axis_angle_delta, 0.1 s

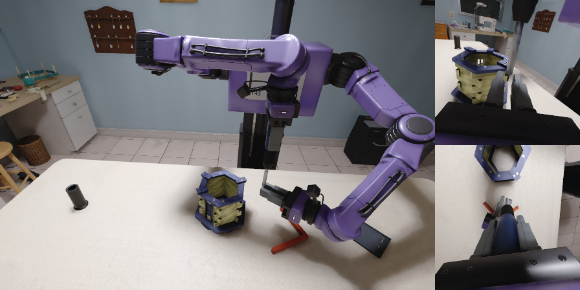R 407 -15 321, -1 2 -100, -100 -7 1, 34. L 412 -9 144, -50 -87 -5, -87 50 -1, 17. Base. Camera 889 -95 620, -82 -12 -56, -15 99 1

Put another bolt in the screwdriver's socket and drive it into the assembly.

right position: 0.0 0.1 0.1; gripper: 2.5
left position: -0.1 0.0 0.0; rotation: -0.47 0.88 -0.01 0.2; gripper: 1.9
base: 0.0 0.0 0.0
